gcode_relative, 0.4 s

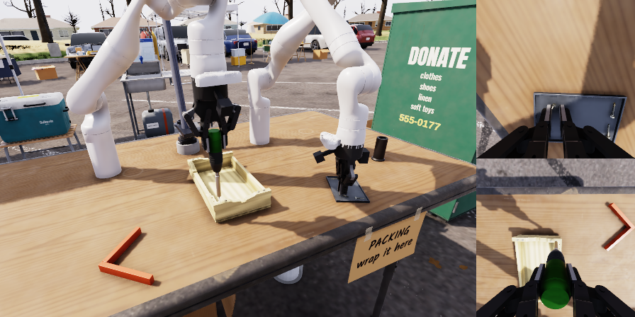R 528 -44 240, -3 1 -100, 0 -100 -1, 33. L 582 333 36, 0 0 -100, -89 46 0, 12. Camera 1073 -218 460, -83 35 -43, 41 91 -4

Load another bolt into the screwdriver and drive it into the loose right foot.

T1 G91 G1 X0.0 Y0.0 Z0.0 A0.0 B0.0 C0.0 S0.4
T2 G91 G1 X7.4 Y2.9 Z2.4 A0.0 B-0.1 C-14.0 S14.7
